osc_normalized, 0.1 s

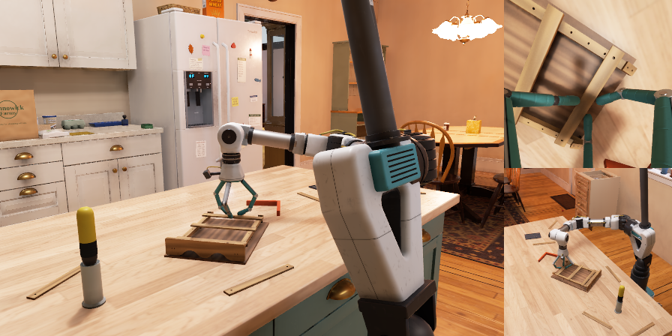R 666 -182 11, 0 0 -100, 52 -85 0, 31, tips 0 -22 167, 19 12 167, -19 11 167. Base. Camera -252 648 446, 69 -69 -20, -71 -70 -1

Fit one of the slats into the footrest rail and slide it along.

[0.000, 0.000, 0.025, 0.000, 0.000, 0.000, 0.64, 0.000, 0.000, 0.000, 0.000, 0.000, 0.000, 0.000, 0.000, 0.000, 0.000, 0.000, 0.000]
